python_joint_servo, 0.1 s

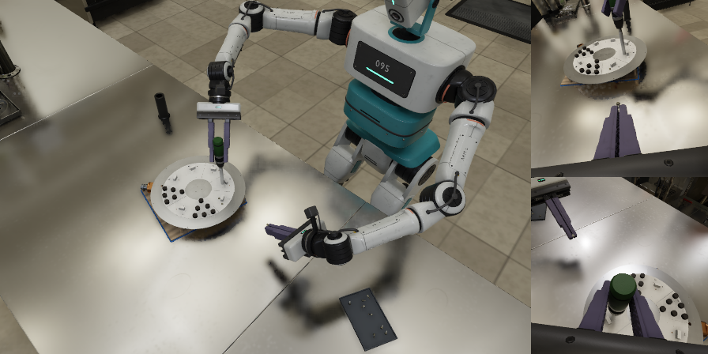R joints 92 55 -97 91 -75 41 -20, 615 -182 182, 46 54 -71, 76 -65 0, 30. L joints 64 26 -61 50 -65 69 -83, 621 73 97, 8 -81 -58, -100 -5 -7, 2. Torso joints 327. Base. Camera 1029 515 1025, -43 -49 -76, -77 64 1
right.servo_j([1.599, 0.954, -1.694, 1.596, -1.313, 0.713, -0.345])
right.gripper.move(0.030)
left.servo_j([1.113, 0.450, -1.068, 0.865, -1.140, 1.197, -1.445])
left.gripper.move(0.002)
torso.move(0.327)
base.move(0.000, 0.000, 0.000)

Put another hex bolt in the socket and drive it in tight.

right.servo_j([1.603, 0.955, -1.693, 1.598, -1.314, 0.719, -0.341])
right.gripper.move(0.000)
left.servo_j([1.047, 0.387, -1.007, 0.865, -1.079, 1.095, -1.443])
left.gripper.move(0.000)
